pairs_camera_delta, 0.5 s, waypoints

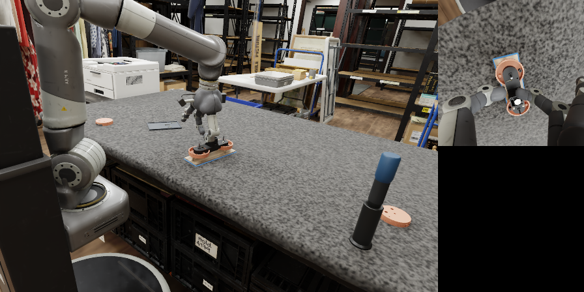R -52 -34 921, -10 86 51, -45 -49 74, 16, tips 0 -21 158, 30 124 157, 0 19 160, -30 124 157. Base. Camera 427, 7 -92 -40

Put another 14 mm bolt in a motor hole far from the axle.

position x=-1 y=+15 z=+7 rotation rx=+2.8 ry=-23.0 rz=-7.4 grip=+1 thumb thumb_x=+0 thumb_y=+0 thumb_z=+0 index index_x=+0 index_y=+0 index_z=+0 middle middle_x=+0 middle_y=+1 middle_z=+0 ring ring_x=+0 ring_y=+0 ring_z=+0
